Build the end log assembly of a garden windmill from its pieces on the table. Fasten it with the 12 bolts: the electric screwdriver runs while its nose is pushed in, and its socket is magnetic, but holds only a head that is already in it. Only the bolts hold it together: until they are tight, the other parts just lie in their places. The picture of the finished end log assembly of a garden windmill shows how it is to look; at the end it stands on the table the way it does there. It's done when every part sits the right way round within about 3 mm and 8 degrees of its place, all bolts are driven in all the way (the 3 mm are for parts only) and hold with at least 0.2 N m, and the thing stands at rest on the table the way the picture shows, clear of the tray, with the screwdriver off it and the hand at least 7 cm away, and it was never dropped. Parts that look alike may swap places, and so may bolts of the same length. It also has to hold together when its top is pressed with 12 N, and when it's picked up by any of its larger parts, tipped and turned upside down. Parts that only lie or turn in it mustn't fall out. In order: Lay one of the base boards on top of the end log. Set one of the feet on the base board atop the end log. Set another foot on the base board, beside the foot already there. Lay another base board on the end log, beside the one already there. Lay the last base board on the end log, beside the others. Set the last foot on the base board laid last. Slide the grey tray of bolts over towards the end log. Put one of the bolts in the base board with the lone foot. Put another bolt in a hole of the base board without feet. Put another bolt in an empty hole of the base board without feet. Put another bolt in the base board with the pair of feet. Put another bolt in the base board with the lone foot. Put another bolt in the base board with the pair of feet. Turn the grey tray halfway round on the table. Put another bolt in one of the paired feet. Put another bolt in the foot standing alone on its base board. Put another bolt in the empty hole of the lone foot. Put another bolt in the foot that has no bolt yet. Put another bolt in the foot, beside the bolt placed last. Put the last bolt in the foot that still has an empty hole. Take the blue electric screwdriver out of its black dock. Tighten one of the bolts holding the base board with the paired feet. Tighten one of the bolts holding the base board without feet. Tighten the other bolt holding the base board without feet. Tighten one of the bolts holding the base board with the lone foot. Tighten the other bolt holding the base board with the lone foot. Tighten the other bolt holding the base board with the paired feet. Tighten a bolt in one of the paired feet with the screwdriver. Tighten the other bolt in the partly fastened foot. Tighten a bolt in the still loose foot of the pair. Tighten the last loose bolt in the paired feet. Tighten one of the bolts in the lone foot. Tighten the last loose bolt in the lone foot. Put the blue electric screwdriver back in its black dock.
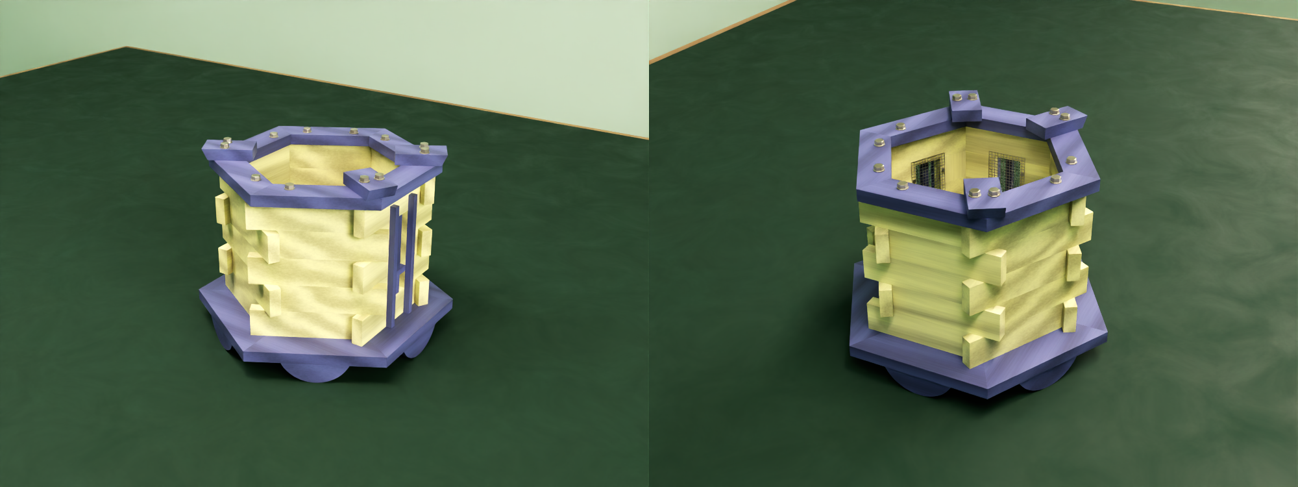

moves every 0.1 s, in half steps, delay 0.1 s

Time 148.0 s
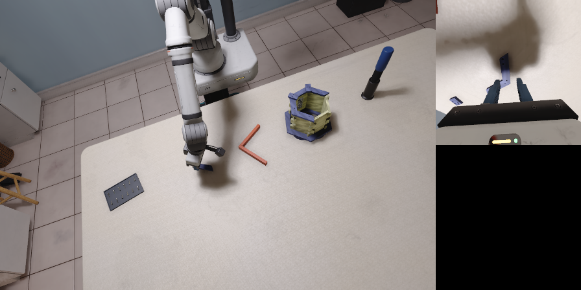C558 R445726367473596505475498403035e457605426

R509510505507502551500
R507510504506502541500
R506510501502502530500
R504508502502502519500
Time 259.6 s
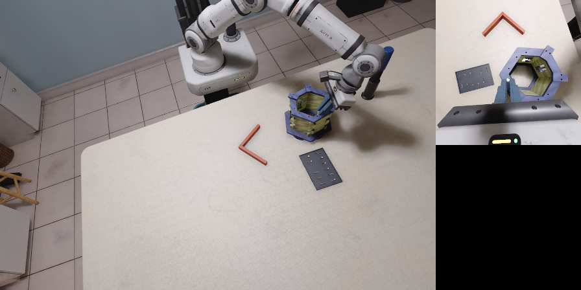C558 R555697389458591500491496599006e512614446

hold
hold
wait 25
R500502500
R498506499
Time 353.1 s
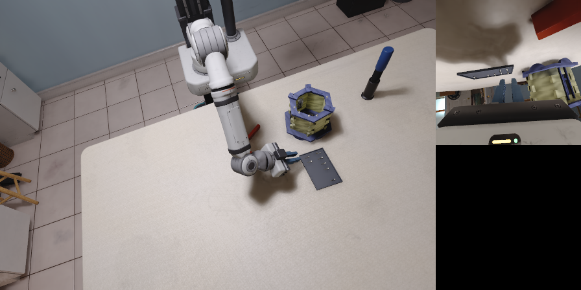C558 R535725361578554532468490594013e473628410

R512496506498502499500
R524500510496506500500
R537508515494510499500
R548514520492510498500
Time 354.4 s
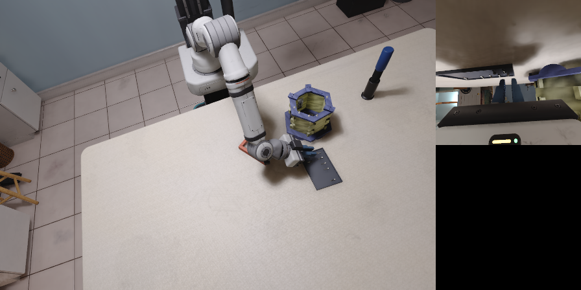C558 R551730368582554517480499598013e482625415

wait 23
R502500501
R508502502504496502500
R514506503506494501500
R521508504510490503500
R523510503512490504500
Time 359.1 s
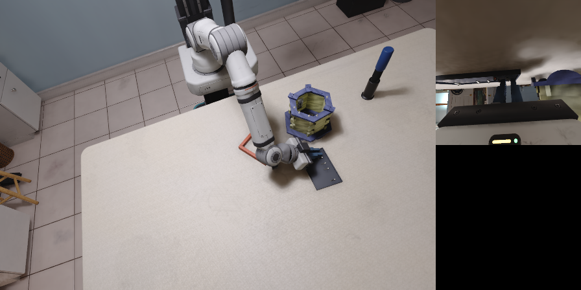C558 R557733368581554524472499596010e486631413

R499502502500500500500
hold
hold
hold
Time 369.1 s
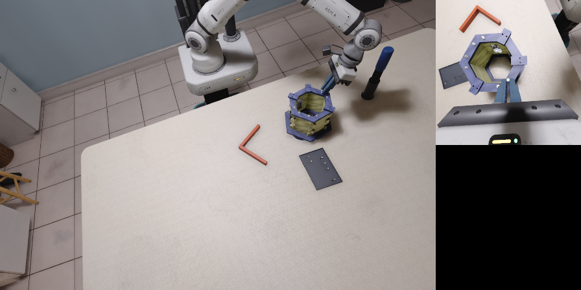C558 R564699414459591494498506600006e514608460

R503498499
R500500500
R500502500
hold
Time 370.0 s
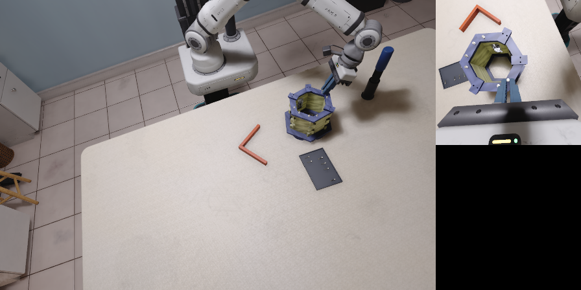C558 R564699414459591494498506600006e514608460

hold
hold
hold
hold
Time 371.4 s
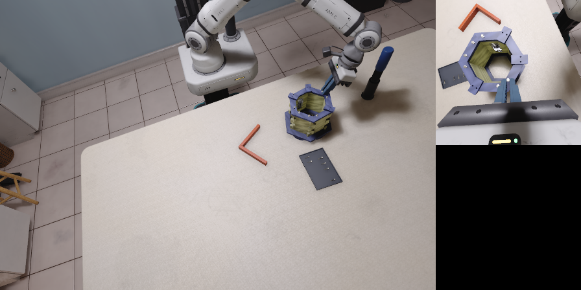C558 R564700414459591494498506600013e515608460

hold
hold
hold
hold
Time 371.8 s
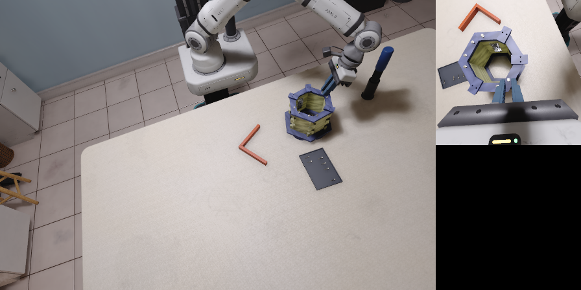C558 R564700414459591494498506600012e515608460

hold
hold
hold
hold
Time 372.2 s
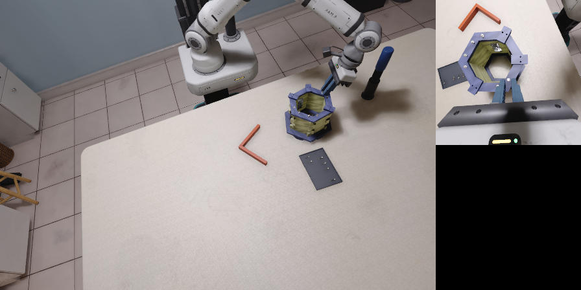C558 R564700414459591494498506600012e515608460

hold
hold
hold
hold
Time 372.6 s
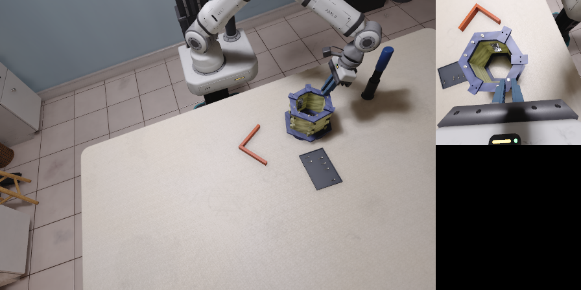C558 R564700414459591494498506600012e515608460

hold
hold
hold
hold
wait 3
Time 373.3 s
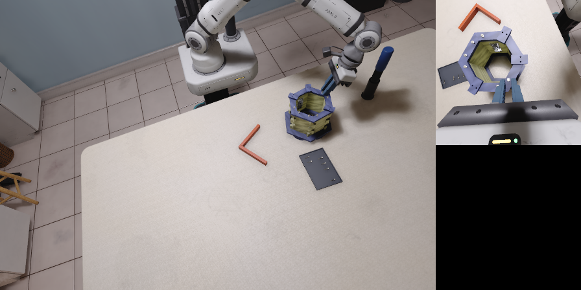C558 R564700414459591494498506600012e515608460

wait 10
R500496500
R500492500
R498484499
R499476493501496498540
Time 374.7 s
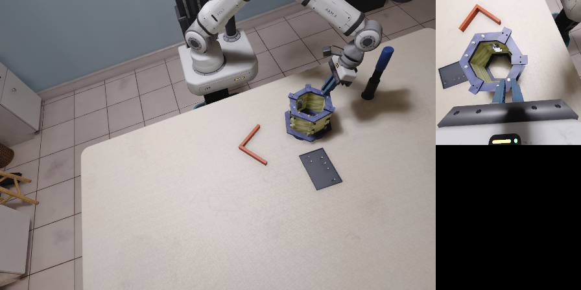C558 R564699414459591494498506600012e514608460

R498470479504486497540
R495468461506474496540
R491470439509460496540
R488474419510448494540
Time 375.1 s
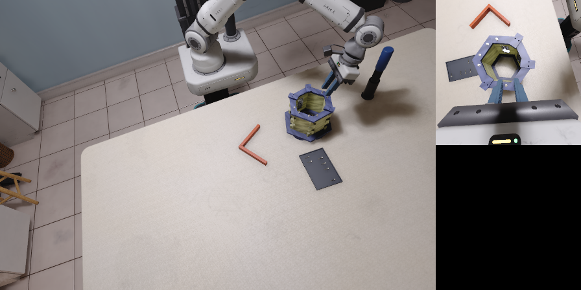C558 R563692406462592491480502598032e511606458

R486480405514440491540
R484488400516434490540
R486504401516430490540
R490524407516428490540
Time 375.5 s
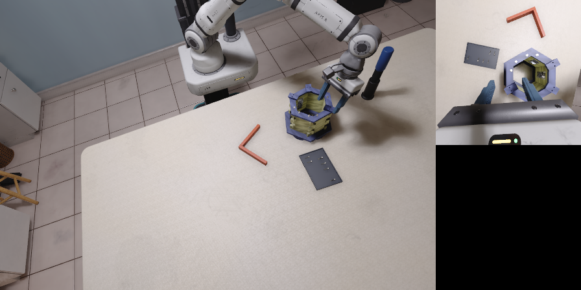C558 R561690385475596486437495577068e506606451

R490546414515428492540
R489564420515428492533
R491574426516428490500
R492578428516430490500
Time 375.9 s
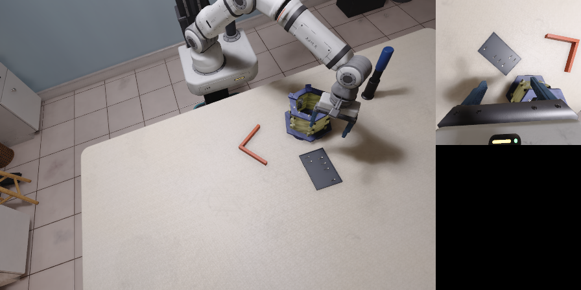C558 R560703368488599488406493533104e505614439

R493578431514432489500
R492574437514436491500
R491560448511446492500
R493548461510458494500
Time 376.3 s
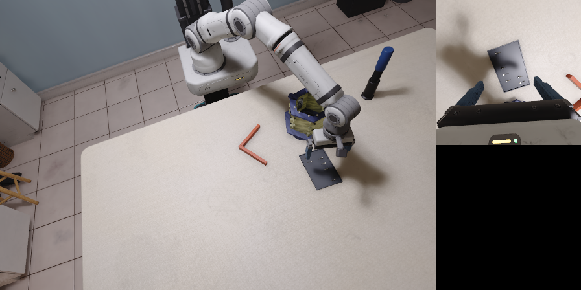C558 R559718355499600495401498487110e505627426

R495532475506474496500
R497520487503486499500
R499508497
hold
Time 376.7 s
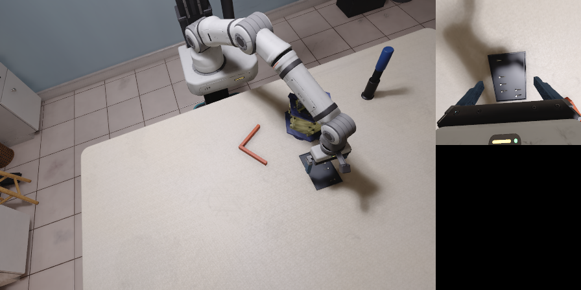C558 R559723352500600498403500474110e505633423

hold
R500498500
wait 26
R500500500
R499504502
R497512505
R497520510
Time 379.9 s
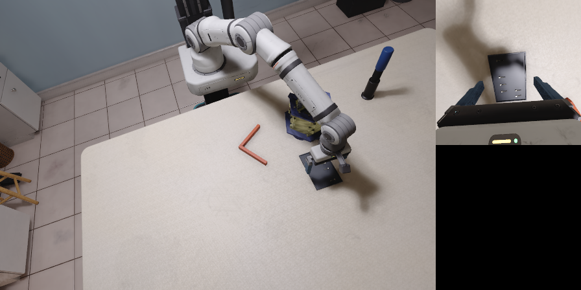C558 R559724352500600498403500474110e505633423

R495528513
R495532513
R495534513
R498528508
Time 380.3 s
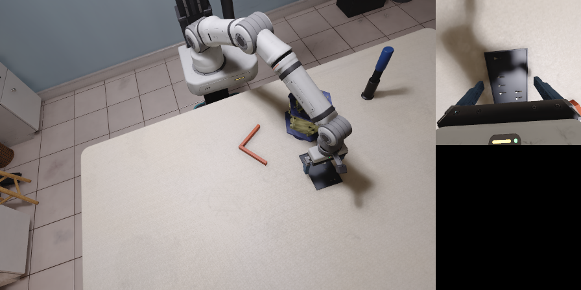C558 R558730354500600498403500474110e505633423

R497520505500498500500
R499512502
R500508500
R500504500
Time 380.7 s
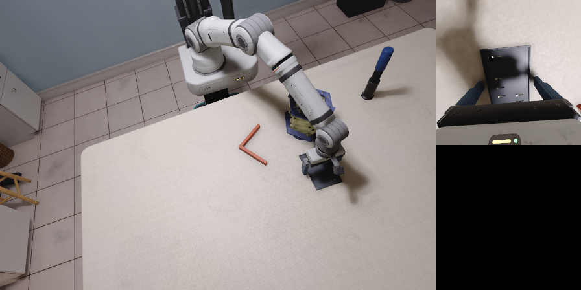C558 R557734355500600498404500473110e506634422

hold
R499498502501500498472
R500500500
hold
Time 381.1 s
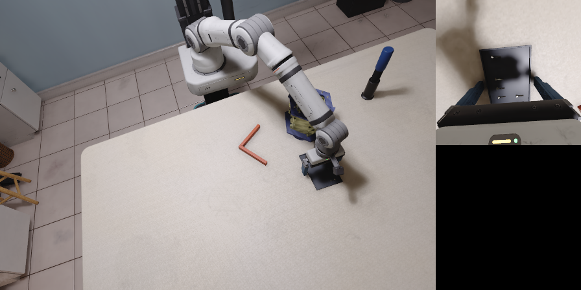C558 R557735355501600498404501473104e506634422

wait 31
R500498500
R500496500
hold
R501492498
R499490497500498500500
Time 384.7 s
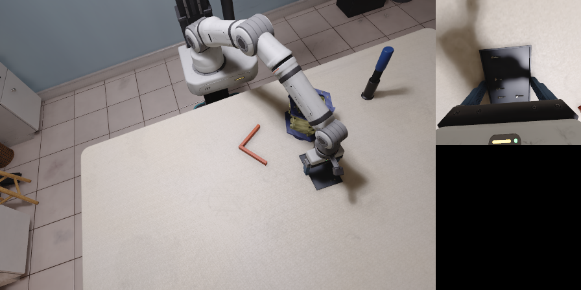C558 R557735355501600499404501473096e505634422

R500488496499494502500
R501484494498488499500
R503484490498482499500
R499480488500476500500
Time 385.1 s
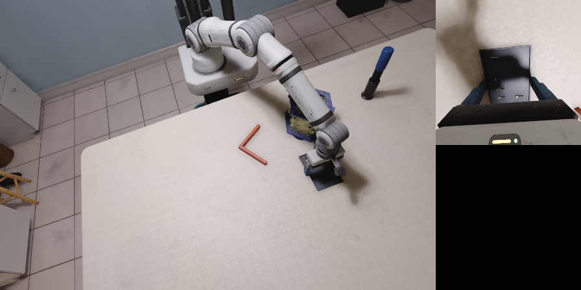C558 R558734354501600498406500467096e505635422

R499484488500468500500
R500488487498458499500
R501492489500452500500
R500492491500450500500
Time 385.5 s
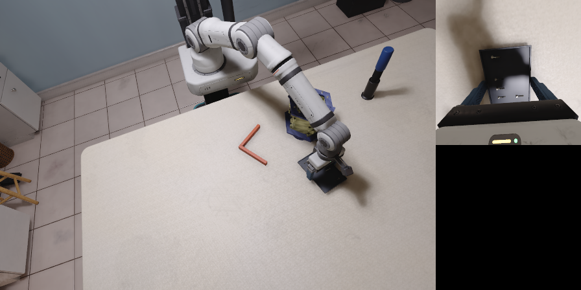C558 R558732352501600498418500443096e505637421

R501492494500448500500
R499494497500448500500
R500494500498446499500
R497492501498446499500
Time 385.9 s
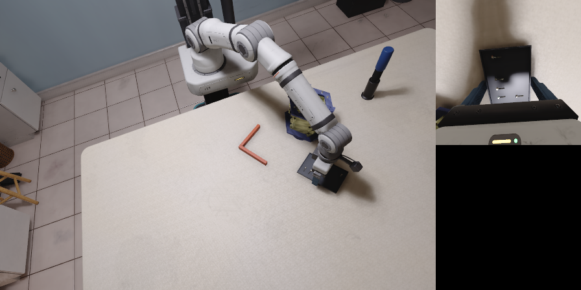C558 R558732352501600499447500415096e505637420

R499490502500446500500
R500492500500446500500
R500494500500446500500
R499494502500446500500
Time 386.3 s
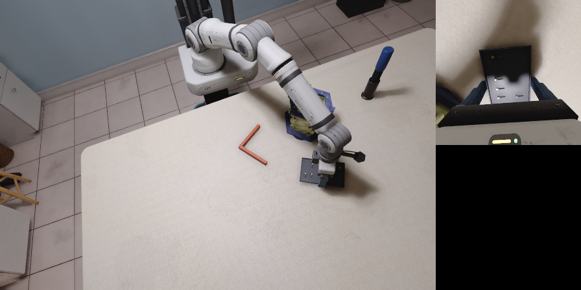C558 R557732352502600499485500401096e505637420

R499494502500446500500
R500492500500448500500
R500492500500448500500
R499492502500446500500
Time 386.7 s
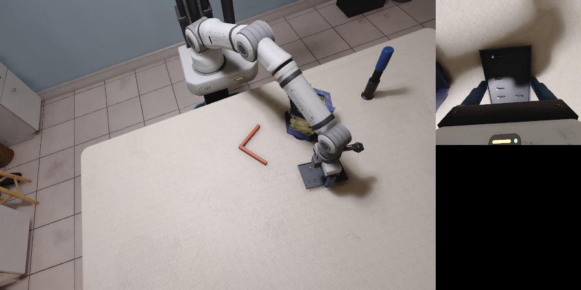C558 R556732353502600500526500403096e505638420

R499494502500446500500
R499492502498446499500
R499492502498446499500
R499492502500446500500
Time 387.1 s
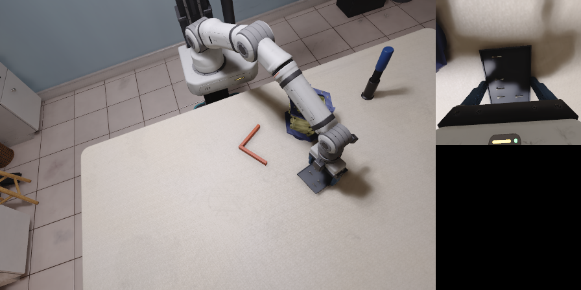C558 R555732353502600500562499422096e505637420

R499492502500446500500
R499494502500446500500
R498492504500446500500
R499492506500446500500
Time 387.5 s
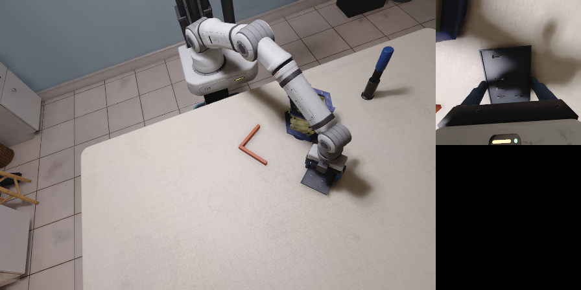C558 R554732353501600501589500454096e505637420

R501492507500446500500
R500492509500448500500
R497494510500450500500
R497494510500454500500
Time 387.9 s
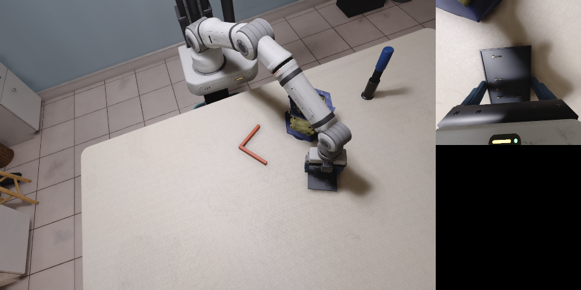C558 R553732354500600501600500492096e505636421

R499494511500462500500
R499494511500470500500
R497496510501476498500
R498498508501482498500
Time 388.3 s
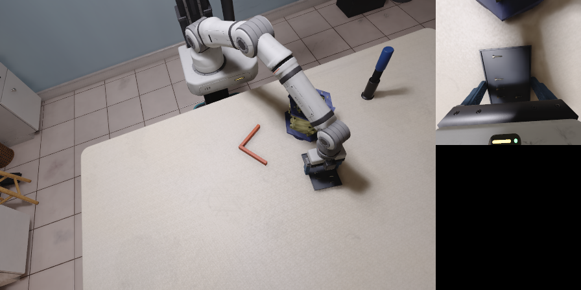C558 R553733355500600501598500519096e505634422

R500500504500490500500
R501500503
R499500502
R497500501
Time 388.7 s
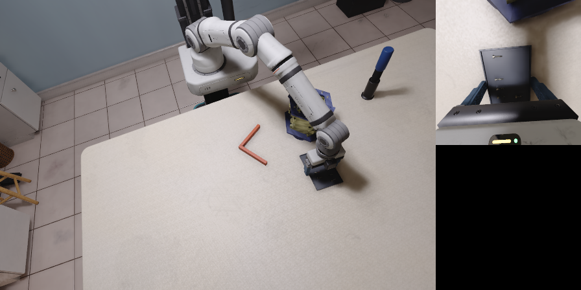C558 R553734356500600501597500526096e506635422

R499498502
R499498502500498500500
hold
R500498500
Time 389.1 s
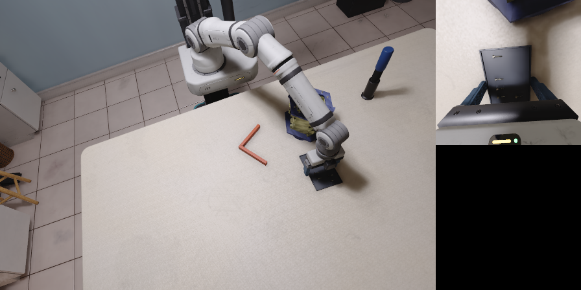C558 R553735356499600501597500526096e506635422

hold
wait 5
R500504500499500497514
hold
hold
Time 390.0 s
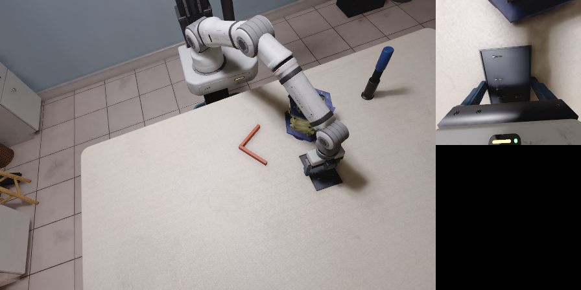C558 R553735356499600500597500526096e506635422

hold
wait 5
R499502502
R499498502
R498486504
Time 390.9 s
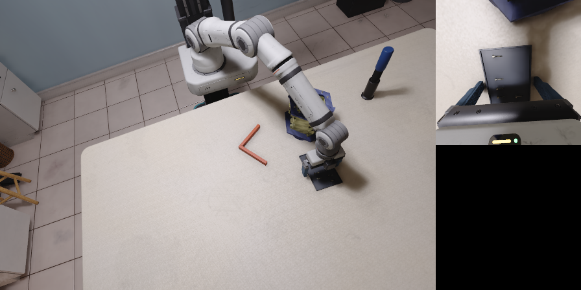C558 R553735356500600501597500526110e506635422

R499472506
R496460512
R497454514
R497460514
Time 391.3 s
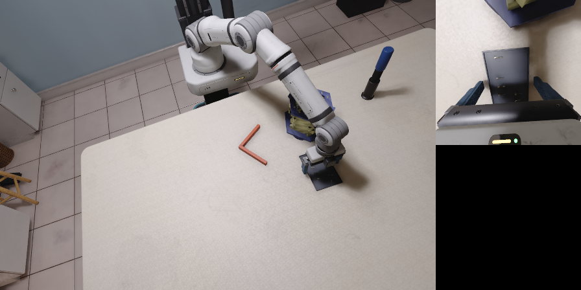C558 R552729357500600501597499526110e504629424

R498472512
R498486508
hold
R500500500
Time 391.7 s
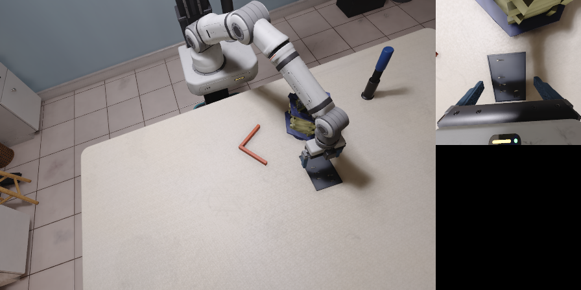C558 R552723359500600501597499526110e503626426

hold
hold
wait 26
R500496500
R500490500502502501500
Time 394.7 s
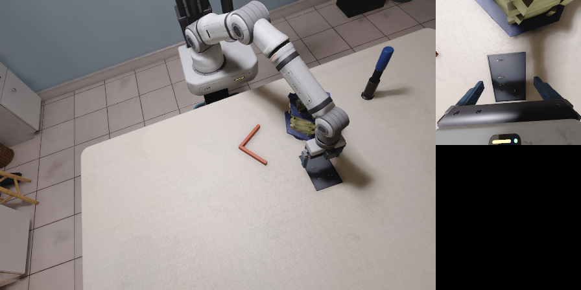C558 R552723359500600501597499526110e503626426

R499484502503512499500
R499482502505524498460
R499476502509538496460
R501474503512552495460
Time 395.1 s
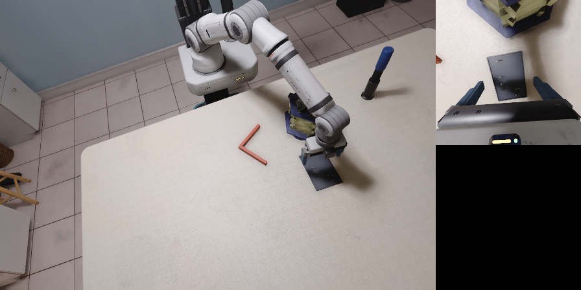C558 R552720360502600505600497509100e502625426

R499474502516566495460
R498476504521576495460
R495482502522580496460
R491486500523582498460
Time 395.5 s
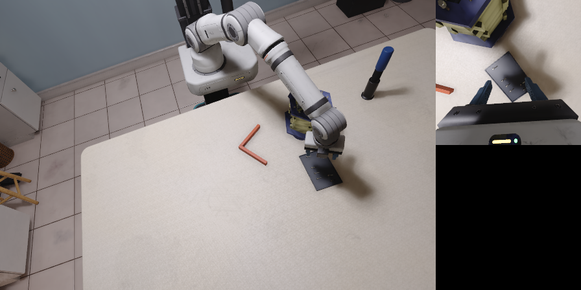C558 R552715361512598515590496456064e499625424

R485492499525582499460
R481496497527580500460
R479496496529580501467
R481498497530580502500
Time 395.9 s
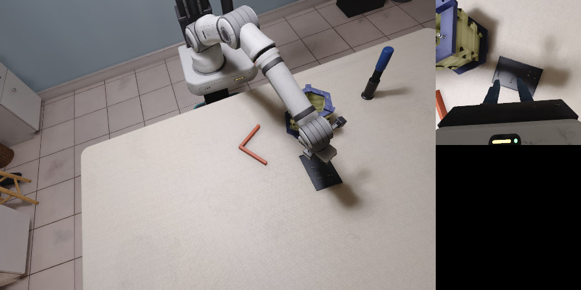C558 R550713361524594523549509413028e494625421

R481498497533580506500
R479498496535580507500
R479498496536578505500
R479498496537576506500
